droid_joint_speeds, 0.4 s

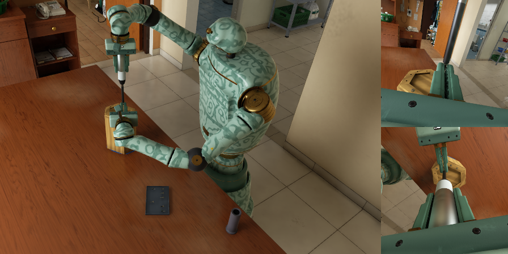R joints 134 19 -98 71 -108 131 -75, 522 -113 443, 0 0 -100, 99 -17 0, 31. L joints 63 8 -48 68 -76 78 -98, 523 -103 269, -26 -97 0, -97 26 1, 3. Torso joints 281. Base. Camera 835 1080 1133, -38 -69 -62, -90 42 9

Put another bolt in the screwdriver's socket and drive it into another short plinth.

[0.00, 0.00, 0.00, 0.00, 0.00, 0.00, 0.00, 1.00, 0.01, 0.00, 0.00, 0.02, 0.00, -0.01, 0.03, 0.95, 0.000, 0.000, 0.000, 0.000]
